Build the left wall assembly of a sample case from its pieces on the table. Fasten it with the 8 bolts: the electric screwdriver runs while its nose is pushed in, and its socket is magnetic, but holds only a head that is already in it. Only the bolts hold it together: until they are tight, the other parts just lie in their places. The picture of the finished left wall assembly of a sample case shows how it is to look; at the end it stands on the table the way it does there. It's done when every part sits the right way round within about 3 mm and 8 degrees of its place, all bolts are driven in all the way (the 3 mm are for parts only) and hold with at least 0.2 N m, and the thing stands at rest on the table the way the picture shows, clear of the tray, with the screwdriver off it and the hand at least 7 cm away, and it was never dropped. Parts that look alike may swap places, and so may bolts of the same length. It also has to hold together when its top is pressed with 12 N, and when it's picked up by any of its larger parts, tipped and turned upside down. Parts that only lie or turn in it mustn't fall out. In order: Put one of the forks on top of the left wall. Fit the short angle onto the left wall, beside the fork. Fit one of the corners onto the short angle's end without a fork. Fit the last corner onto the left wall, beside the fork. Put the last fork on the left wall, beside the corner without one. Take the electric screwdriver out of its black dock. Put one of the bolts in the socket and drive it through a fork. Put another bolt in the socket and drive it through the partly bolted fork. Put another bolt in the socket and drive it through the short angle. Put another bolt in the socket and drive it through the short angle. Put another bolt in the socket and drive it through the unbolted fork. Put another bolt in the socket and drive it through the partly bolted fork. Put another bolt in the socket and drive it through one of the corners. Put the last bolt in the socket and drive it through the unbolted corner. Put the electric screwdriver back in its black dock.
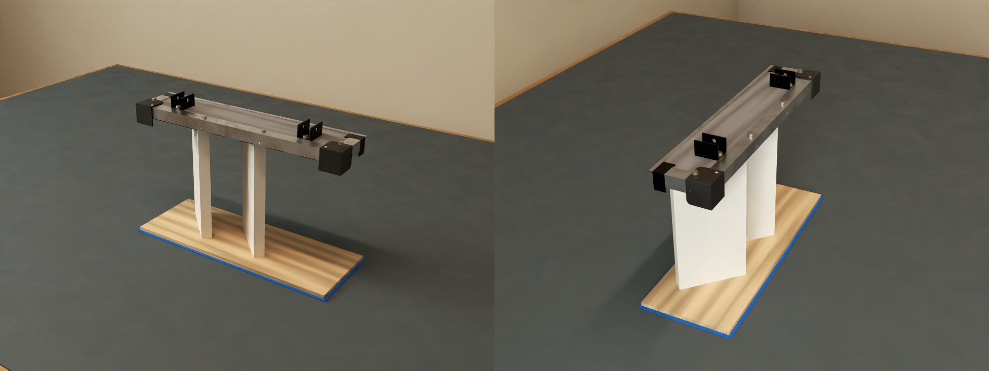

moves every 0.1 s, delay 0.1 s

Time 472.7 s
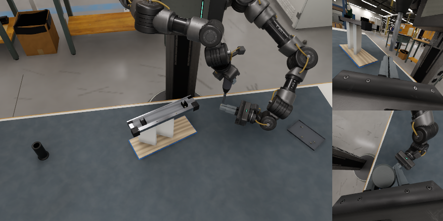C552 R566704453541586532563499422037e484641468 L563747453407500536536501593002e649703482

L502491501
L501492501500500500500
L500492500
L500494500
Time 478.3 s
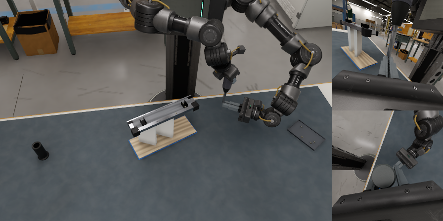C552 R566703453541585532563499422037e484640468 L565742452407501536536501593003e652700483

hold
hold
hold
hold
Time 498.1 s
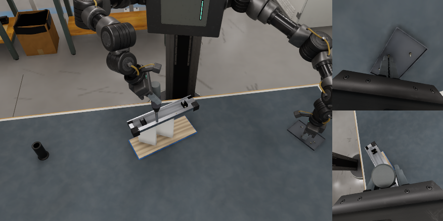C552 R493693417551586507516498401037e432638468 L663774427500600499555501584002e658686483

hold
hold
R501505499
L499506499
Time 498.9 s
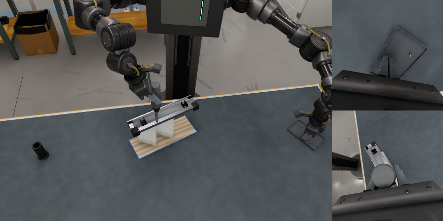C552 R493693417551586507516498401037e432638468 L663774427500600499555501584002e658686483

R501505499 L499506498
hold
hold
R500506499 L499507498
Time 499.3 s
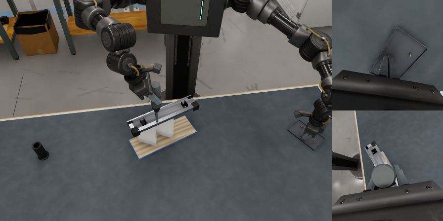C552 R493693417551586507516498401037e432638468 L663774427500600500555500584002e658686483

hold
hold
hold
hold
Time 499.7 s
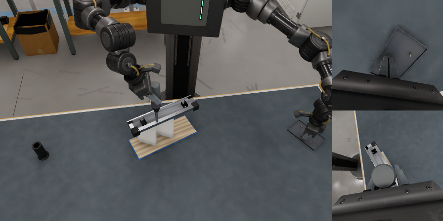C552 R493693417551586507516498401037e431638468 L663774427500600499555500584002e658686483

hold
Re506516494 Le493527503
hold
L499507500
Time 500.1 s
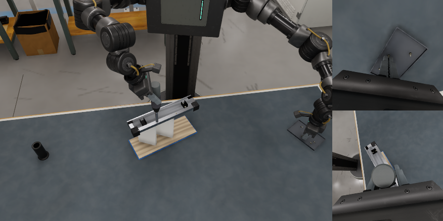C552 R493693417551586506516498401037e432640468 L663774427500600499555500583002e657688483

hold
hold
R501506499
hold
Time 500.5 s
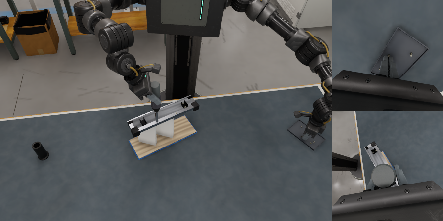C552 R493693417551586507516498401037e432642467 L663774427500600499555501584002e656692484

hold
hold
hold
hold
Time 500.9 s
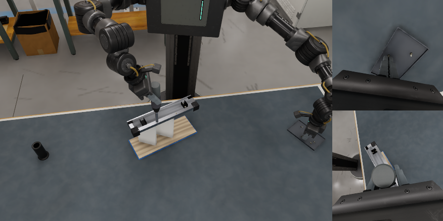C552 R493693417551586507516498401037e433641467 L663774427500600499555501584002e656692484

hold
hold
hold
hold
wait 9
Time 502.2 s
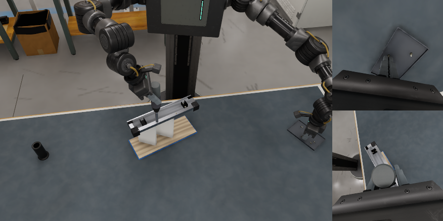C552 R493693417551586507516498401037e433641467 L663774427500600499555501584002e656692484

hold
hold
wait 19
L500506500
R501503499 L500499501
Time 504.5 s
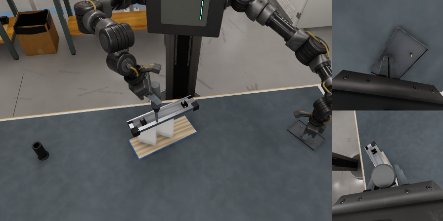C552 R493693417551586507516498401037e433641467 L663774427500600499555501584002e656692484

R501499499e501495501 L499491501501501500500e505490502
R501495500 L496485499499505501500
R501492501e501490502 L493485498497510502500e510486506
R500487501 L487490496495516503500e510488508
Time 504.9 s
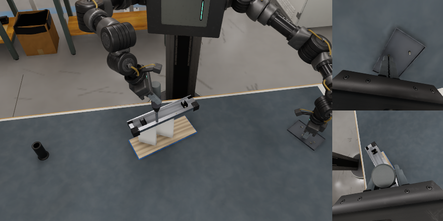C552 R494692417550586508516499401037e434639467 L663770427499600498558502581002e658690485

R501478500e505478505 L483494494493522504500e510488509
R504479502500499499500 L479496492491527505500
R508484503500499499500e503483505 L476496491490530506500
R516492506500497497500 L473497489489533506500
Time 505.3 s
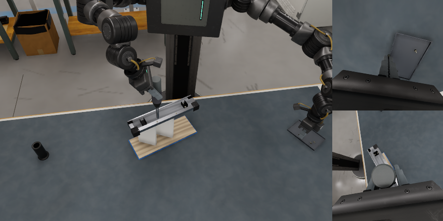C552 R495685417551586508517499401037e435633469 L655768424492599489581513557002e662685489

R524497508501496495500e501497501 L472496489489534506500
R534503511501494493500e501502499 L472496490489534507500
R541505515501493492500 L473497491489534507500
R547508519501491491500 L474497492489534506500
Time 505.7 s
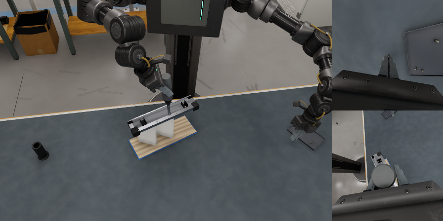C552 R506685420556582513523499403037e436631469 L644766419476595482596526511002e663686490

R551510519501490490500 L473496492488534505500
R551510520502490491500 L474496493487533505500
R551509521502490492500 L474496494486533505500
R550507523501489493500 L474497497484533504500
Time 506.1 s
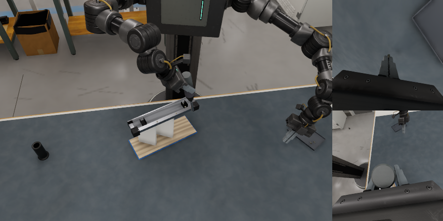C552 R526689428564574523536498407037e441639465 L633765416460590482587530461002e662686488

R548506525500488495500 L474497498482532503500
R546505527499488498500 L475498500481531503500
R546507528499489502500 L476497500480531503500
R544508528497490506500 L477498501479529502500
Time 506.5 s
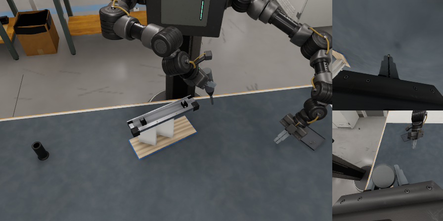C552 R546692439563571533551496414037e454644463 L623764415448583481558518421002e661687488

R541509529495491510500e549484508 L478499502478528502500
R534509526494493511500 L479499503476527502500
R527508523494495511500 L478497504475526503500
R517509516495497508500 L478497505474525503500
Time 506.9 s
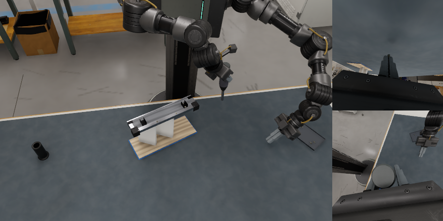C552 R562696450548581535561498421037e474639466 L614763415437575478522490403002e662689490

R510511511497498505500 L478498507474525503500
R504515505499499502500 L479499507473524503500
R502516502 L479500507472524503500
R500511501 L480499508472523504500
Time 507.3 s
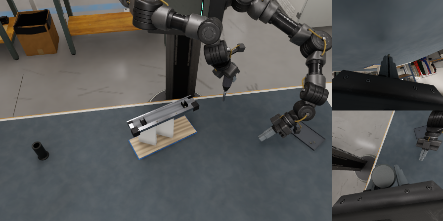C552 R566702454542585533563499422037e483638468 L605763418426563476489454412002e663691493

L481497508472522504500e500503502
L481496509471522504500
L481495509470521504500
L481496512471520504500
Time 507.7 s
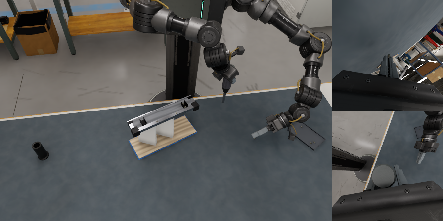C552 R566704454542585533563499422037e483640467 L597762421416550478469423444002e663693494

L481495513470519505500
L481494514469519506500
L483494514469518507500
L483493515469517507500
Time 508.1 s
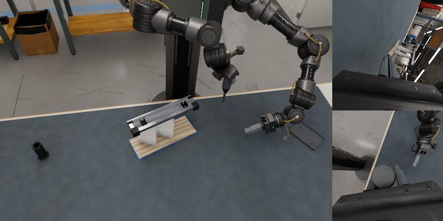C552 R566704454542585533563499422037e483640467 L589760426408535484466406491002e662696494

L483493516469516508500
L484492516469515508500
L485492516468515509500
L485491517468515510500
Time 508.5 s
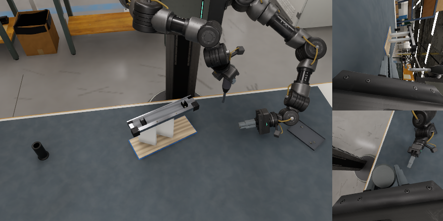C552 R566704454542585533563499422037e483640467 L583757433402520493479410539002e661699494

L484491518468514510500
L484491518468514510500
L484491518468514510500
L485492519468515510500
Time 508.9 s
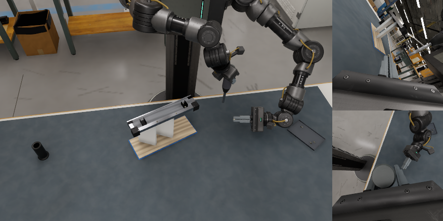C552 R566704454542585533563499422037e483640467 L576753440400506508502437577002e658701491

L487492520469514510500
L487493519471513510500
L488494517473512509500
L487495514477511507500
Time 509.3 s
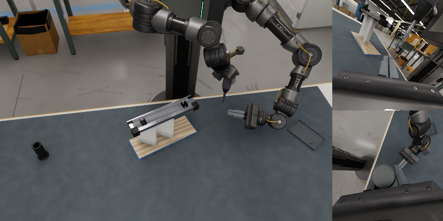C552 R566704454542585533563499422037e483640467 L571750447403500525525476594002e654700485

L486495513481509506500
L484494511489505503500
L484494509495502501500
L489495506
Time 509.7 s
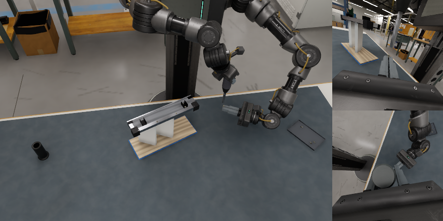C552 R566704454542585533563499422037e483640467 L565748452406500535535500594002e650696480

hold
L499500500
hold
hold
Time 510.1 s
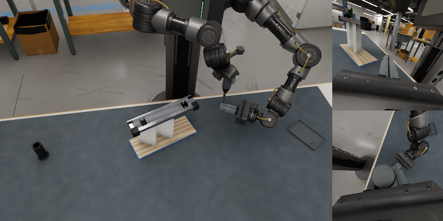C552 R566704454542585533563499422037e483640467 L563748453407500536536500593002e650695479

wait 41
L500499500500500500509
L500496500
L500492500
L500491501
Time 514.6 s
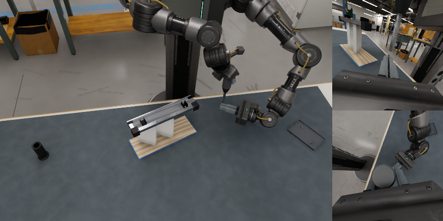C552 R566704454542585533563499422037e483640467 L563747453407500535535500593002e650695479

L500491501
L500492500
L500493500
L500495500
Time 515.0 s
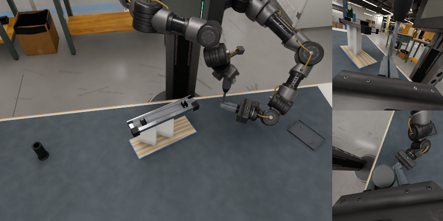C552 R566704454542585533563499422037e483640467 L563744453406501535535500594002e652693479

L500496500500500501509
L501496500
R499501501500500501500 L501497500
hold
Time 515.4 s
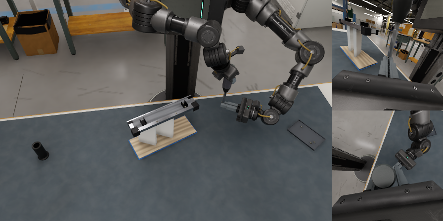C552 R566703454542584533563498422037e483640467 L563743453406501535535500594002e652692480

hold
hold
R499501501
hold
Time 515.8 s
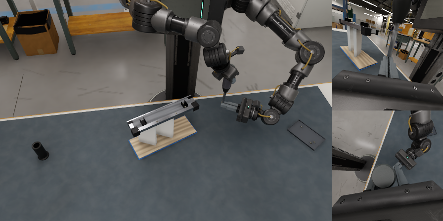C552 R566703454542585533563499422037e483640467 L563743453406501535535500594003e652692480

hold
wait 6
L501497501
L501496501
L501496500
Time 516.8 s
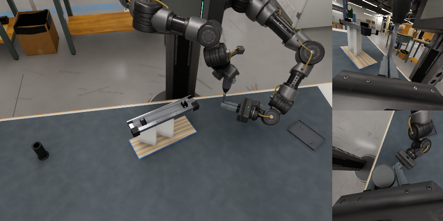C552 R566703454542585533563499422037e483640467 L564743453406501535535500594003e652692480

L501496500
L501496500
L501496500
hold
